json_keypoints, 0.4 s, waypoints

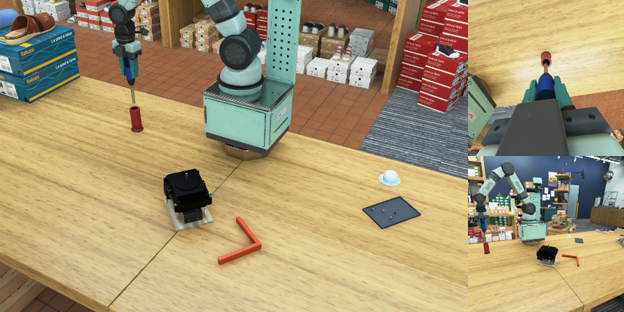R 99 -435 242, 1 0 -100, 0 -100 0, 33. Camera 1320 670 973, -72 -40 -57, -48 88 0
{"arm": {"points": [98.2, -435.2, 361.7, 99.1, -408.8, 241.6, 98.9, -462.0, 241.7]}}

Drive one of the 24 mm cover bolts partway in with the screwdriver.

{"arm": {"points": [98.4, -435.1, 369.3, 99.1, -425.2, 249.3, 99.0, -445.2, 249.3]}}
